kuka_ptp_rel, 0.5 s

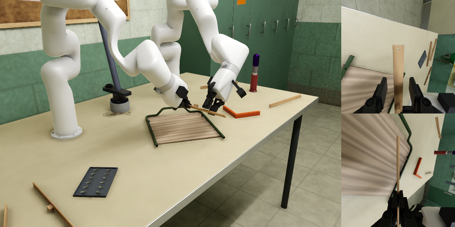R joints 29 7 -2 133 71 42 150, 455 -14 142, 0 71 -71, 0 71 71, 3. L joints 25 21 -4 112 64 49 -25, 555 18 143, 0 -71 -71, 0 -71 71, 44. Camera 1127 -812 512, -64 68 -37, 73 68 -2

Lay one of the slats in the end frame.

R: GRIP(0.0)
L: PTP_REL {A1 0.21, A2 0.33, A3 0.24, A4 -0.05, A5 0.51, A6 -0.74, A7 0.08}
L: GRIP(4.0)
